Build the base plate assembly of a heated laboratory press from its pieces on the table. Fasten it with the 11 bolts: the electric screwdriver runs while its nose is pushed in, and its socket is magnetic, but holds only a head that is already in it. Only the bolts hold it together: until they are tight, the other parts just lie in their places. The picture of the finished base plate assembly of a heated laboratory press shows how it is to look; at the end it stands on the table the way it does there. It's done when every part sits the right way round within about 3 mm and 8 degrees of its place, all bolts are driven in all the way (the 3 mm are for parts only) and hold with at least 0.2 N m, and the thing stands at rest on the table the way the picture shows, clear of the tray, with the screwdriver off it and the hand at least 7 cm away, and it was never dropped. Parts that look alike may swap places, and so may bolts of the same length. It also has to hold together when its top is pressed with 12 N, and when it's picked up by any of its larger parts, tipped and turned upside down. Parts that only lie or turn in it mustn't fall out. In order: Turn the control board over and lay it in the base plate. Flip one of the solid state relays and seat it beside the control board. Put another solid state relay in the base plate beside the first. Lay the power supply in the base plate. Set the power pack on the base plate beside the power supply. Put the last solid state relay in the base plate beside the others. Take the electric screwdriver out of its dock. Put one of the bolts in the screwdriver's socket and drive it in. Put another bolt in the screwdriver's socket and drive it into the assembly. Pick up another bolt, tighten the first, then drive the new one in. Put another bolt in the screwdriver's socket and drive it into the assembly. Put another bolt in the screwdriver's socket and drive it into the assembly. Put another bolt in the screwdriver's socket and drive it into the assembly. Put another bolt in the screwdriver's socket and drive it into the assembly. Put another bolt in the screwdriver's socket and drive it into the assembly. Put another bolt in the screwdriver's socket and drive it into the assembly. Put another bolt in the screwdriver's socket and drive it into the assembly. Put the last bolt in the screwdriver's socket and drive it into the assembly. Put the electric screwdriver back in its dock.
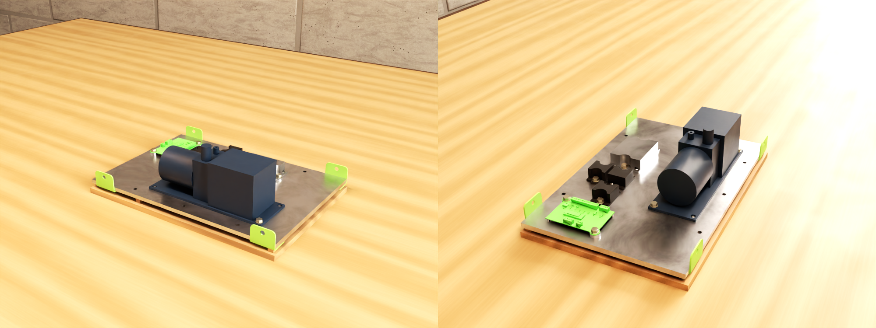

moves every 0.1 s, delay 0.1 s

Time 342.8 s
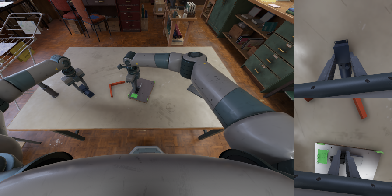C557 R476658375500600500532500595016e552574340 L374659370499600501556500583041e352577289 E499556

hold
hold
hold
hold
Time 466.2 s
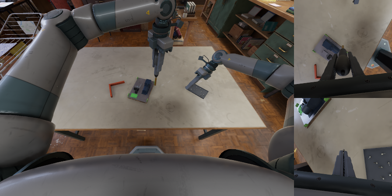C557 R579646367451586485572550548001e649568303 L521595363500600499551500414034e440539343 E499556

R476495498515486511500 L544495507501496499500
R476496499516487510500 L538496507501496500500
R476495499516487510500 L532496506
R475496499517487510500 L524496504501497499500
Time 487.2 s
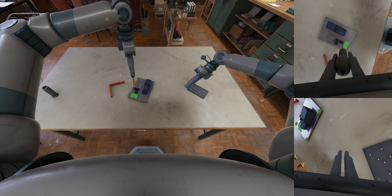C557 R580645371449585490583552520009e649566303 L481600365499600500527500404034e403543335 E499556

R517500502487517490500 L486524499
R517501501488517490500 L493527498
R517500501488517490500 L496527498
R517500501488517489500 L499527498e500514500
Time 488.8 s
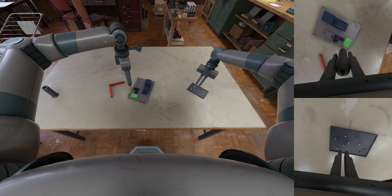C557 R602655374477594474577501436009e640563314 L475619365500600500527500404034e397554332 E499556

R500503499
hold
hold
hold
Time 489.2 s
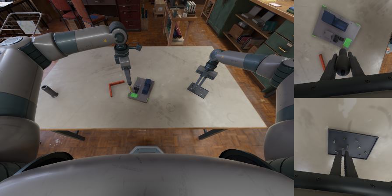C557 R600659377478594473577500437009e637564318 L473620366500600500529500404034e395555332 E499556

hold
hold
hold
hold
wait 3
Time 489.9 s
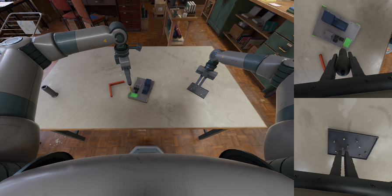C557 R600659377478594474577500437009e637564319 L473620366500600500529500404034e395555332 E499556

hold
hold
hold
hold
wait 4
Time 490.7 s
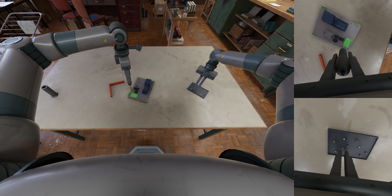C557 R600659377478594474577500437009e637564319 L473620366500600500529500404034e395555332 E499556

hold
hold
hold
hold
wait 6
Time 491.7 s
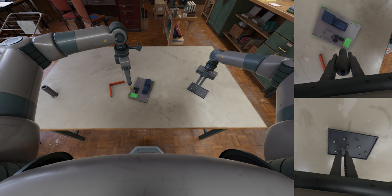C557 R600659377478594474577500437009e637564319 L473620366500600500529500404034e395555332 E499556

hold
hold
hold
hold
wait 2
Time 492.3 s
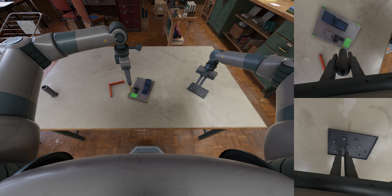C557 R600659377478594474577500437009e637564319 L473620366500600500529500404034e395555332 E499556

hold
hold
hold
hold
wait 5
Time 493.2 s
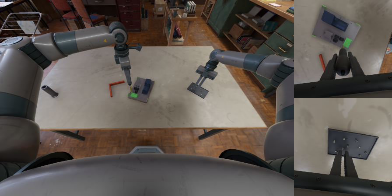C557 R600659377478594474577500437009e637564319 L473620366500600500529500404034e395555332 E499556

hold
hold
hold
hold
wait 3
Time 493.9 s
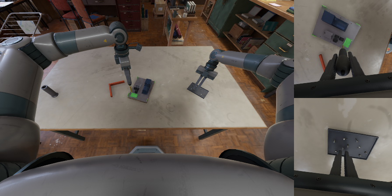C557 R600659377478594474577500437009e637564319 L473620366500600500529500404034e395555332 E499556

hold
hold
hold
hold
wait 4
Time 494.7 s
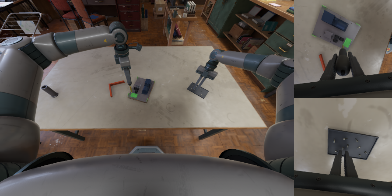C557 R600659377478594474577500437009e637564319 L473620366500600500529500404034e395555332 E499556

hold
hold
hold
hold
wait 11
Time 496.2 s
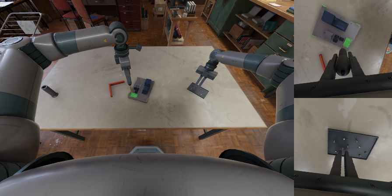C557 R600659377478594474577500437009e637564319 L473620366500600500529500404034e395555332 E499556

hold
hold
hold
hold
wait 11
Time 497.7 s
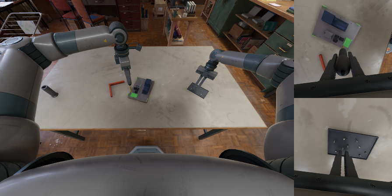C557 R600659377478594474577500437009e637564319 L473620366500600500529500404034e395555332 E499556

hold
hold
hold
hold
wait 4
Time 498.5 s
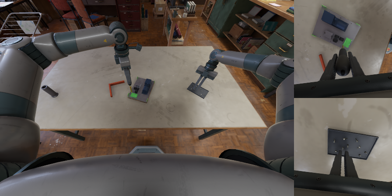C557 R600659377478594474577500437009e637564319 L473620366500600500529500404034e395555332 E499556

hold
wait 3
R499499499
R498501499
R497502499500499500500 L500499499
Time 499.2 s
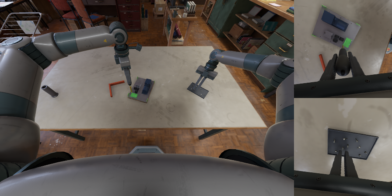C557 R600659377478594474577500437009e637564319 L473620366500600500529500404034e395555332 E499556

R498503499 L500500499
R499503499
R500503499 L500500498
R500502499
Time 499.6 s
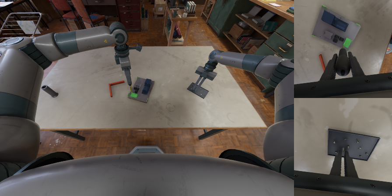C557 R599660377479594473578500437009e637565319 L473620366500600500529500404034e395556332 E499556

R499502499
R499501499
R499501499
hold
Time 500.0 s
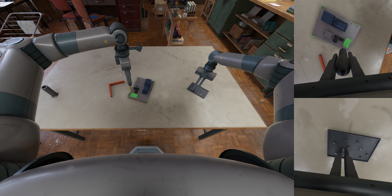C557 R599661377479594473578500437009e636565319 L473620366500600500529500404034e395556332 E499556

hold
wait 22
R499498499500501500500
R499498500500503500500 L499499499
R498498500 L500500499
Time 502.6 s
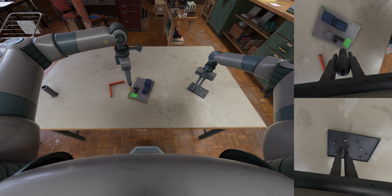C557 R599661377478594473578500437009e636566319 L473620366500600500529500404034e395556332 E499556

R499499500
L500501498
R499500499
R499500499500501500497 L499501499
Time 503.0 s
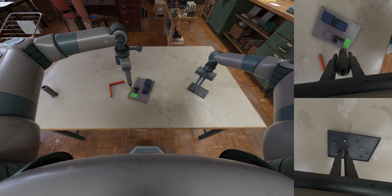C557 R599661377478594474576500435009e636566319 L473621366500600500529500404034e395556332 E499556

L499500499
R499500499500500500497 L499500499
hold
hold
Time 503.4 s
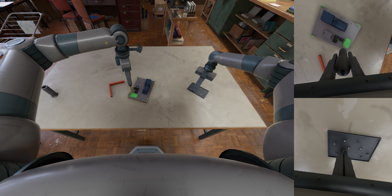C557 R599661378477594474576500435001e636566319 L473622366500600500529500404034e395557332 E499556

R500500499500500500509
hold
hold
hold
R499500499
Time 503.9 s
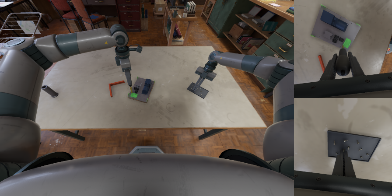C557 R599661378477594474576500435002e636566319 L473622366500600500529500404034e395557332 E499556

hold
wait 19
L500499500
L499500500
hold
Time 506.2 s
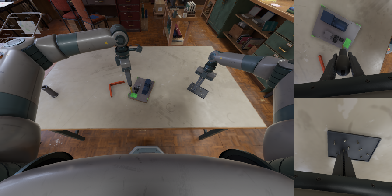C557 R599661378478594474576500435002e636566319 L473622366500600500529500404034e395557332 E499556

L499500499
L500499498
hold
L500499499
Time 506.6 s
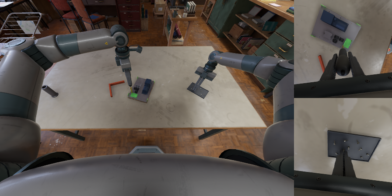C557 R599661378478594474576500435002e636566319 L473622366500600500529500404034e395557332 E499556

L499499500
L499499499
hold
hold
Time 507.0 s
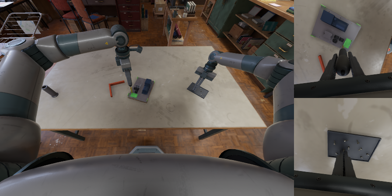C557 R599661378477594474576500435002e636566319 L473622366500600500529500404034e396557333 E499556

L499499499
hold
hold
hold
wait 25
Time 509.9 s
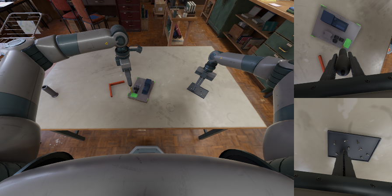C557 R599661378477594474576500435002e636566319 L473622366500600500529500404034e395557332 E499556

hold
hold
hold
hold
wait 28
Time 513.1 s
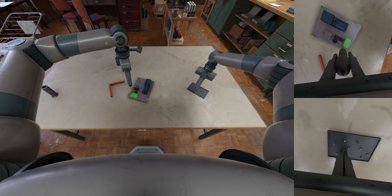C557 R599661378477594474576500435002e636566319 L473622366500600500529500404034e395557332 E499556

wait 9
L499500499
L499502499
L499503499
L499504499
hold
L499503499
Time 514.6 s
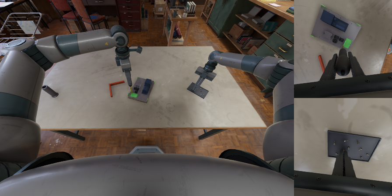C557 R599661378477594474576500435002e636566320 L473623367500600500529500404034e395557333 E499556

L499503499
hold
L499504499
hold
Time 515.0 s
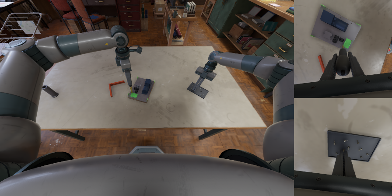C557 R598660377477594474576500435002e635564318 L472622366500600500528500404034e394556333 E499556

hold
hold
L499503499
L499504499
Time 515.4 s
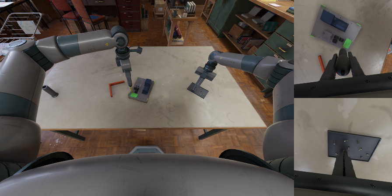C557 R598660377477594474576500435002e635564318 L472622366500600500528500404034e394556333 E499556

hold
hold
hold
hold
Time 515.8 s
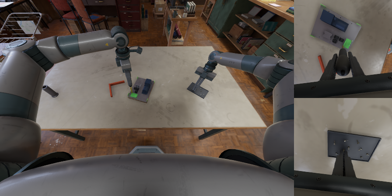C557 R598660377477594474576500435002e635564318 L472622366500600500528500404034e394556333 E499556

L499504499
hold
hold
hold
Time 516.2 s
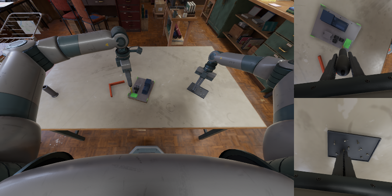C557 R598660377477594474576500435002e635564318 L472622366500600500528500404034e394557333 E499556

hold
hold
L499504499
hold
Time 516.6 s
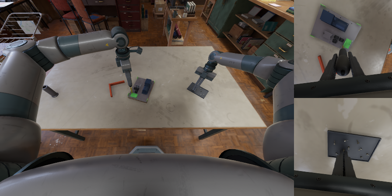C557 R598660377477594474576500435002e635564318 L472623366500600500528500404034e394557333 E499556

hold
L499503499
hold
L499503499
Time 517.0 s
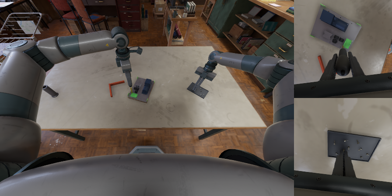C557 R598660377477594474576500435002e635564318 L472623366500600500528500404034e394557333 E499556

hold
hold
hold
hold
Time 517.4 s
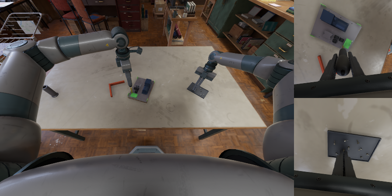C557 R598660377477594474576500435002e635564318 L472623367500600500529500404034e394557333 E499556

hold
hold
Le504531498
hold
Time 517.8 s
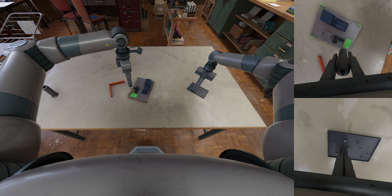C557 R598660377477594474576500435002e635564318 L472623366500600500528500404034e394557333 E499556

hold
hold
hold
hold
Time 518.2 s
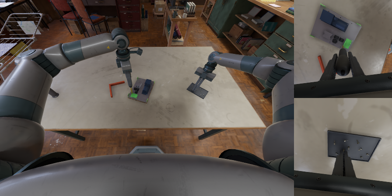C557 R591658370477594474575500434002e627562312 L465621360500600500528500404034e388562326 E499556

hold
hold
hold
hold
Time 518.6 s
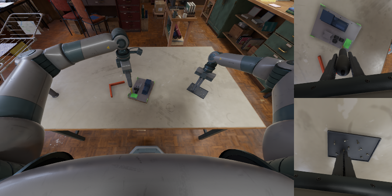C557 R591658370477594474575500434002e627562312 L465621360500600500528500404034e388562326 E499556

hold
hold
hold
hold
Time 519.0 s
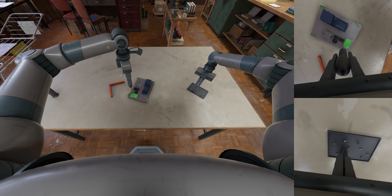C557 R591658370477594474575500434002e627562312 L465621360500600500528500404034e388562326 E499556

hold
hold
hold
hold
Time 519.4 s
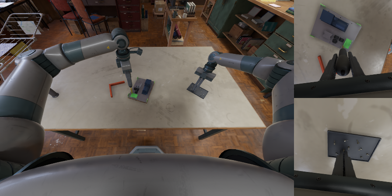C557 R591658370477594474575500434002e627562312 L465621360500600500528500404034e388562326 E499556

hold
hold
hold
hold
